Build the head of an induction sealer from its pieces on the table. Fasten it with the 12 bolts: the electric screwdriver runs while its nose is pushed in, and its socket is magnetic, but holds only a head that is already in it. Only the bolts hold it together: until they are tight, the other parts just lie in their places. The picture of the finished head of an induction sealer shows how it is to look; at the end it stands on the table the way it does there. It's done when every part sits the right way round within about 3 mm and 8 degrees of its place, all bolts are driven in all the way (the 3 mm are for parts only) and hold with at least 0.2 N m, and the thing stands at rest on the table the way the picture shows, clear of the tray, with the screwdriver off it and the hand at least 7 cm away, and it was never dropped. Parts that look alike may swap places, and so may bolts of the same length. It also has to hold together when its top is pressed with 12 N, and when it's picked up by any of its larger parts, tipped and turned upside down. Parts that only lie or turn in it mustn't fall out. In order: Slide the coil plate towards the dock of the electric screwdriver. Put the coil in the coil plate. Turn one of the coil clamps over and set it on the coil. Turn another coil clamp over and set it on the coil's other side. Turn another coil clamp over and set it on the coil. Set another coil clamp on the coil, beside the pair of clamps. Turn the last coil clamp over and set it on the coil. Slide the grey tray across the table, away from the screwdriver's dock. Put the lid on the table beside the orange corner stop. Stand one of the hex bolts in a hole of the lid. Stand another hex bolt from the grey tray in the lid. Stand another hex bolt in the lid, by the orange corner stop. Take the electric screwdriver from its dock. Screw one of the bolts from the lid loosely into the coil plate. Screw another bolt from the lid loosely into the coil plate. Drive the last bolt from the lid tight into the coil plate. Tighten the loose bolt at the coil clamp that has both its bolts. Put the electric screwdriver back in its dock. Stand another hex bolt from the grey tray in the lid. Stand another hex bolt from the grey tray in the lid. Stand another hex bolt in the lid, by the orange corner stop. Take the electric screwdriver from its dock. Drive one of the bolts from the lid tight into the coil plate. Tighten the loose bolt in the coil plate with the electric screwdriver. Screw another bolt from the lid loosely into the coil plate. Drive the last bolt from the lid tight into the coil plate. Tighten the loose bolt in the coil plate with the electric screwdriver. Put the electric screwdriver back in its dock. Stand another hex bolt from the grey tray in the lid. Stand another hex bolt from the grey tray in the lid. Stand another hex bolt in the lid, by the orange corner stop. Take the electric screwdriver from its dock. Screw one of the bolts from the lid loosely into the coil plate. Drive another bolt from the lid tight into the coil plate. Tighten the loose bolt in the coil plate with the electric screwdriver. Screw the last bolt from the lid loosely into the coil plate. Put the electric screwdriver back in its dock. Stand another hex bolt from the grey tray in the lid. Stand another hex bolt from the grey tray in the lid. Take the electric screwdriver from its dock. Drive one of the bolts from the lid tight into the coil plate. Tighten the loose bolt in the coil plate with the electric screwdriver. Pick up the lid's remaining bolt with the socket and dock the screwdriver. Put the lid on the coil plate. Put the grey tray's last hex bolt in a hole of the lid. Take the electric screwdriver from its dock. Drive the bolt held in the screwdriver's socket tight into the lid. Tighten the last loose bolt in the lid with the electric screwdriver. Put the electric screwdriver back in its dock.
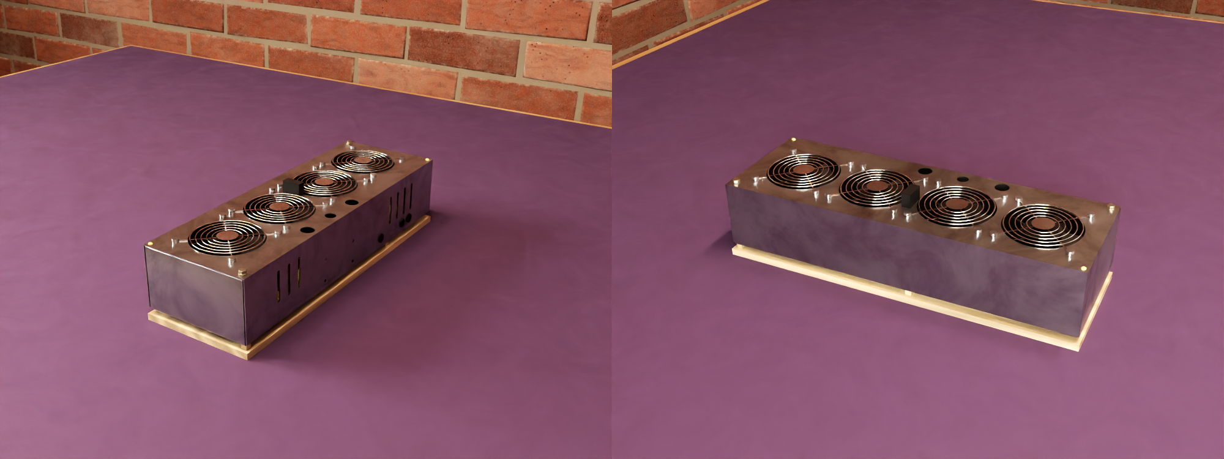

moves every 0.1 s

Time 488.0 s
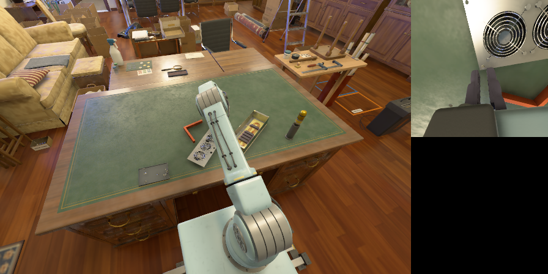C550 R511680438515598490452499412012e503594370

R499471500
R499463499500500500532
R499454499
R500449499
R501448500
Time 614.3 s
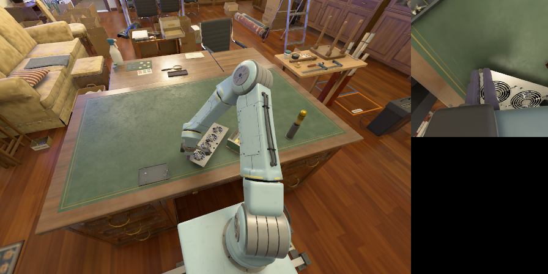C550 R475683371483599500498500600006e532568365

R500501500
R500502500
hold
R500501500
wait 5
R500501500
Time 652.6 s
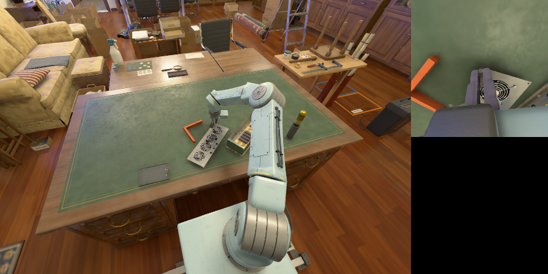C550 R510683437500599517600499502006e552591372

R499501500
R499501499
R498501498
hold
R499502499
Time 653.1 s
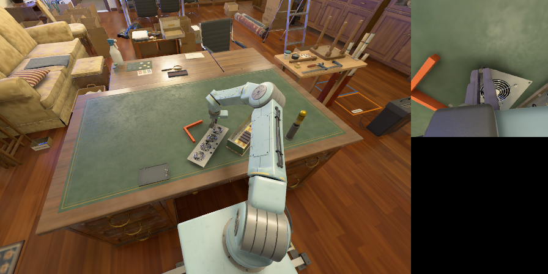C550 R510683437500599517600499502006e552591372

hold
hold
R500503500
hold
R500504499
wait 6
R500503499
R500501500
R501500500e503503500
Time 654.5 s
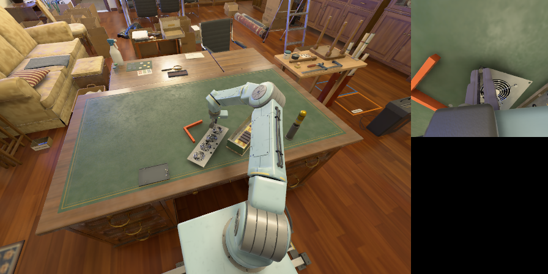C550 R510683437500599517600499502006e552591372

R502500500
R503500500
R502501500
R501501500
hold
R501502500
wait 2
R501503499
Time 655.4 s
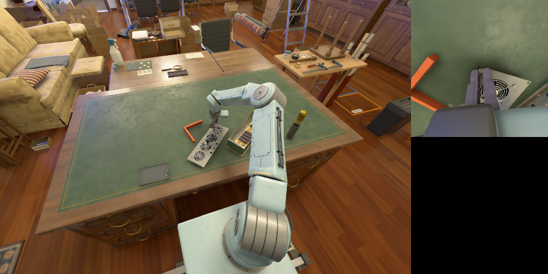C550 R510683437500599517600500502006e553591372

hold
hold
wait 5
R500501500
hold
R500501500500500500514
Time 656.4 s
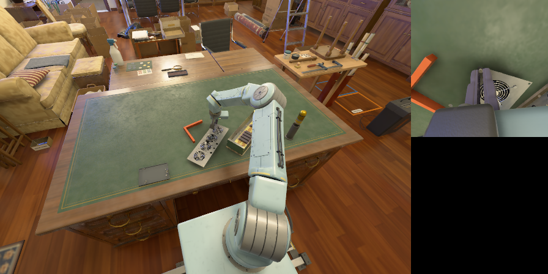C550 R511684436500599516600500502006e553592372

R500501500500500500506
hold
R500500500
hold
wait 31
R499500500
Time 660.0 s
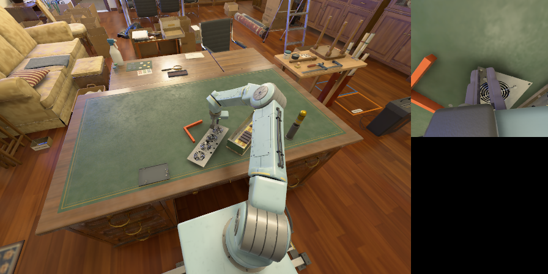C550 R511684436500599516600500502012e553592372

R499497501
R499493501
R500488500
R500483499
R500475499
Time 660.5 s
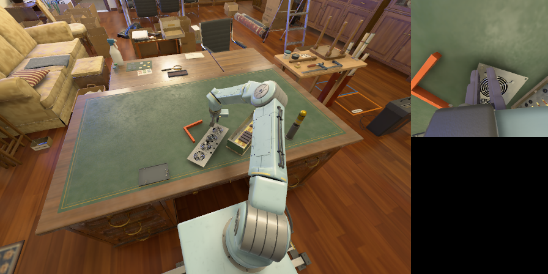C550 R510680436500599516600500502012e553589371

R500466500500500500532
R500457501e503476491
R499450502
R500447502
R501448501e500475488
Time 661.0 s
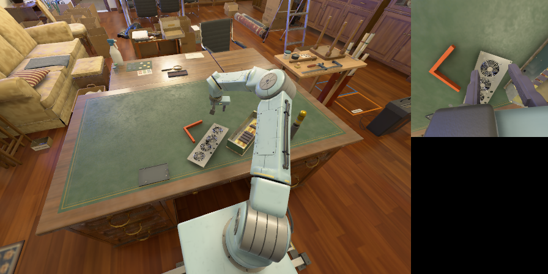C550 R510656437500599517600500502043e553575366

R508457497
R518467494499500500500
R530480492498500500500
R541490492498500500500
R548496491497500500500e530495486
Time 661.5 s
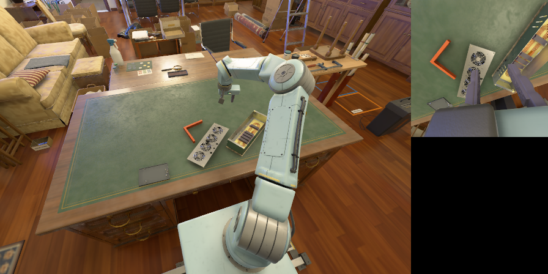C550 R520641435500599515600500502044e561565358

R552496490
R553496488498500500500
R553495488497500500500
R554497489497500500500e528499484
R553498489497500500500
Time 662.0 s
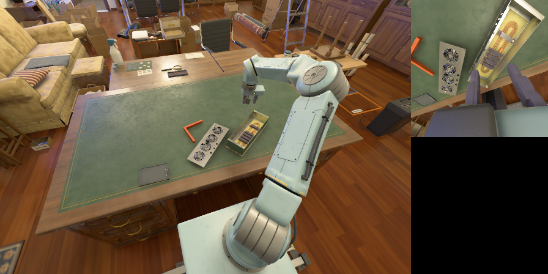C550 R551638428500600510600500502044e577563349

R552498488497500500500
R551498488498500500500e523502484
R551500489498500500500
R552501490497500500500
R552500491
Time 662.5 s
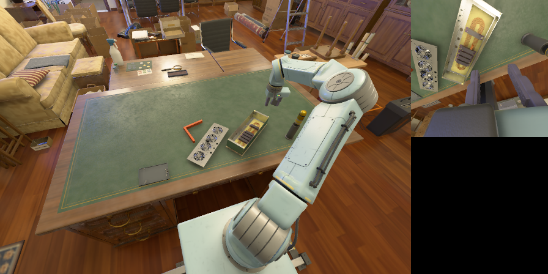C550 R580637422499600505600500502044e589564342

R553499491498500500500e518508491
R554498490497500500500
R552498490497500499500
R548499489498500499500
R543500490498500500500e513511495
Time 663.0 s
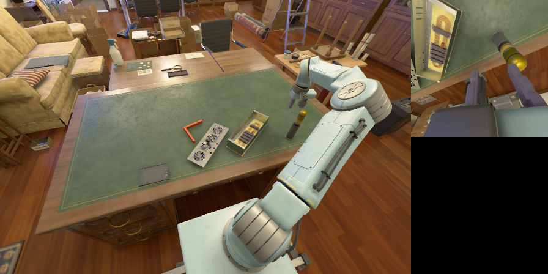C550 R605636418500600501600500502044e597568337

R534500492
R521499495
R509499497
hold
R500500500
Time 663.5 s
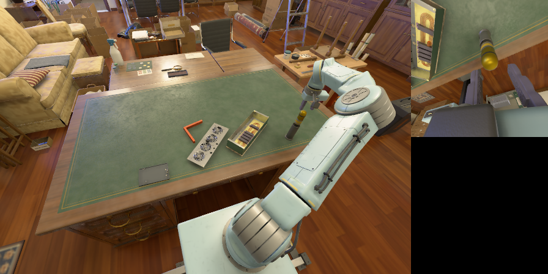C550 R618637415499600500600501502044e600571336

hold
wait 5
R500504500
R500511500
R500521500499500500500
R499529500
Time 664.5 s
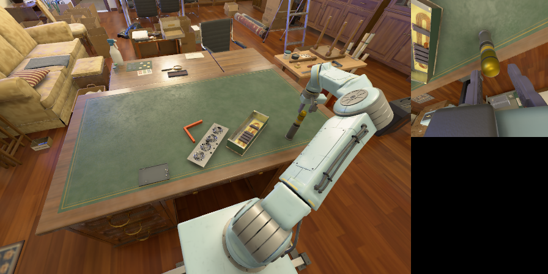C550 R618641415499600499600501502044e601573337

R499532500
R501529498e509515500
R502523498
R502515499
R501508501500500500492
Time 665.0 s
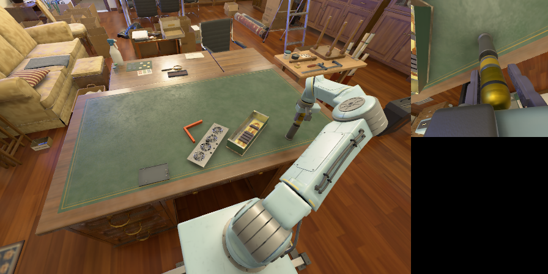C550 R618655414499600499600501502044e604580338

R502505501
R502504501
R501503500
R501503500500500500464
hold
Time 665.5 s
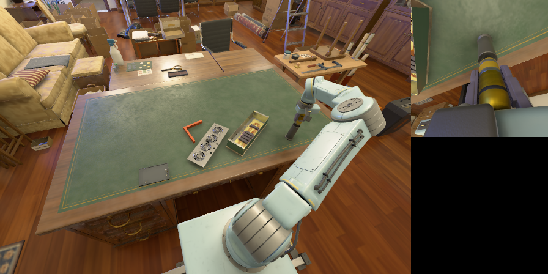C550 R619656415499600499600501502033e605581339

hold
hold
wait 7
R501502500
R501499500
R501491499
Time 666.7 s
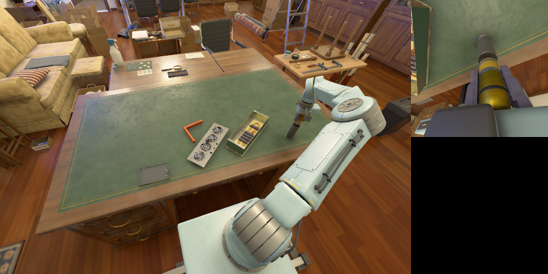C550 R619656415499600499600501502032e604581338

R502476499
R501461499
R499454501
R499452502e490482498
R499456501
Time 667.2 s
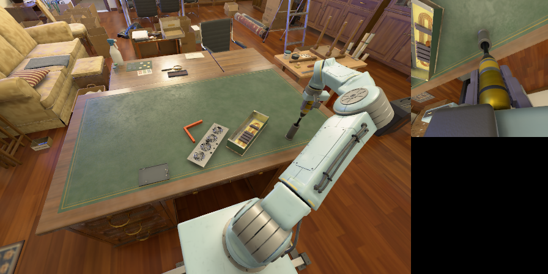C550 R619634415499600499600501502032e601572337

R499467500
R495480501500501500500
R489491503500504500500
R478499505500507499500
R465505508500509499500
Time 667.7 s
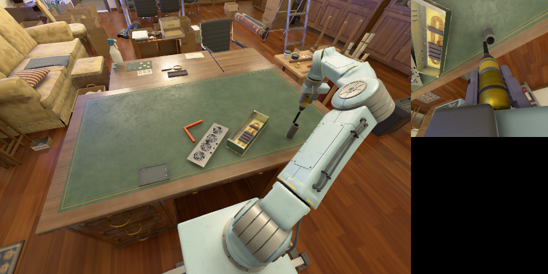C550 R612628416500600499600500495032e596566337

R455509511500512500500
R451510512500513500500e487496509
R448508512500513500500
R448506513500514500500
R447506514500514500500
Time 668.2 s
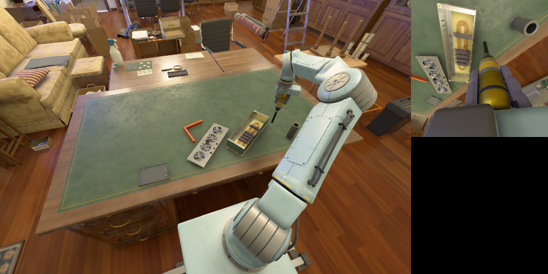C550 R584632423500600499595499470032e588563343

R449507514500513500500e480501516
R450508512500514500500
R451507511500514500500
R450505511500514500500
R449503511500514500500
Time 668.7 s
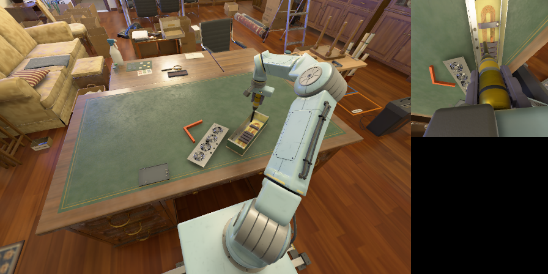C550 R557636429500600499584499446032e575564351

R448501510500514500500e473503515
R447501509500514500500
R447503510500513500500
R448504513500513500500
R450504513500514500500e467513517
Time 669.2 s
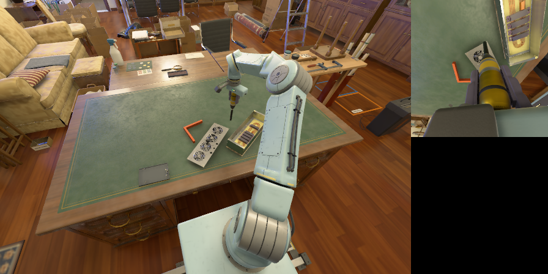C550 R528638435501600499567499426032e558567360

R453506513500513500500
R458513512500512500500
R465517510500510500500
R475516506500507500500
R485510503500504500500
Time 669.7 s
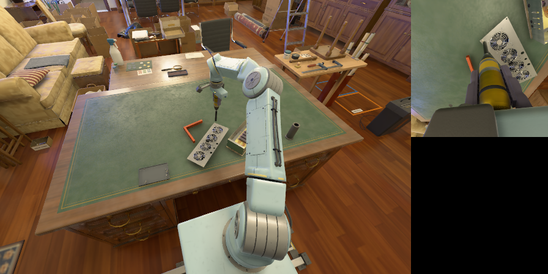C550 R510645440501600498553498415032e543575367

R495504500
hold
R500499500
hold
hold
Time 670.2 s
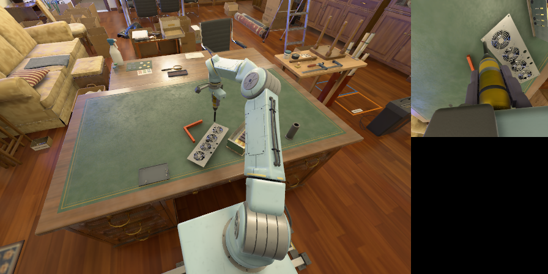C550 R509646440501600498552498415032e541576368

hold
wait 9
R501503501
R501507503
R500510504
R500510503
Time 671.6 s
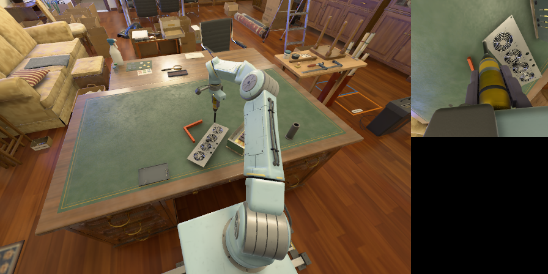C550 R509649441501600498552498415032e541578369

R500507501
R500505501
hold
hold
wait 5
R499502499
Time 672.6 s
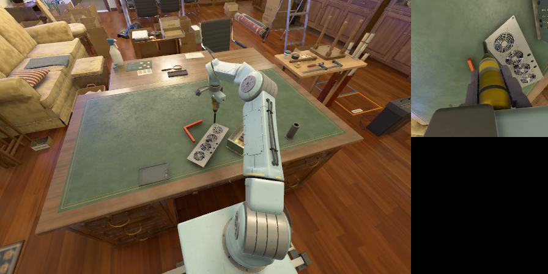C550 R509651442501600498552498415032e540580370

R498502497
R500501497
R504501500500500500500
R503501500
R499501497
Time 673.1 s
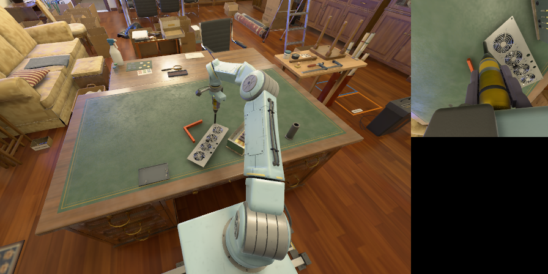C550 R509651441501600499552498415032e541579369

R499501497
R503502500
R503500502
R499499501
hold
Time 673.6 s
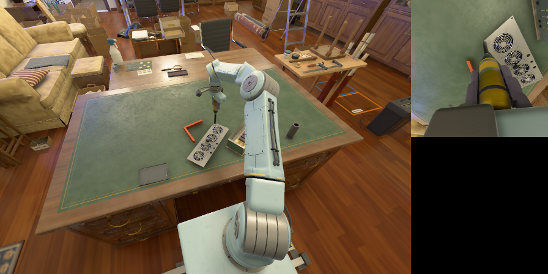C550 R509652441501600498552498415032e542579369

hold
R500499500
hold
hold
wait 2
R500500500
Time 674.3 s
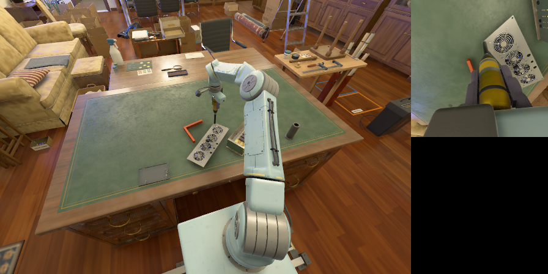C550 R509652441501600499552498415032e541579369

hold
R500499500
R499497500
R499492500e503498500
R499487499
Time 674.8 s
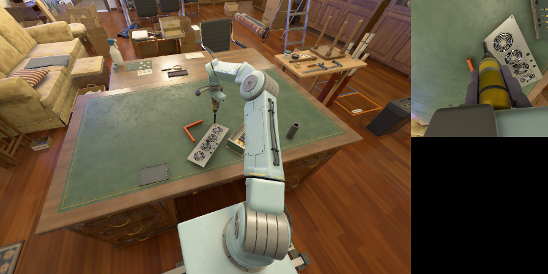C550 R509650441501600499552498415032e541579369

R500485500
R500485500
R500489500
hold
hold
hold
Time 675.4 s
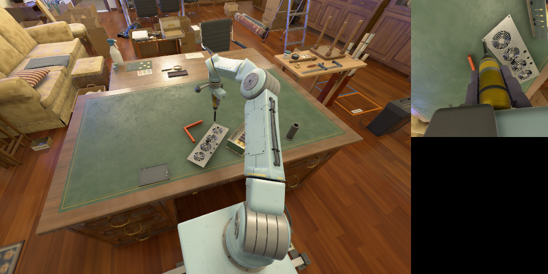C550 R509646441501600499552498415032e541577368

hold
hold
hold
hold
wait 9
R500498500
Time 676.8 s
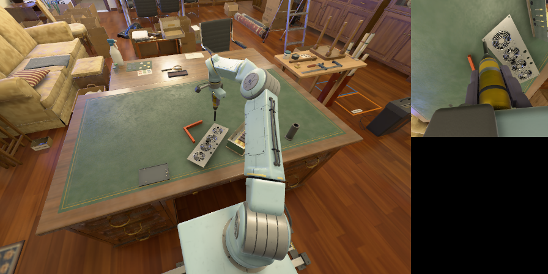C550 R509646441501600499552498415032e541577368

R502493500
R505486500500499500500
R512479500500497500500
R520475499500494500500
R532479498500491500500
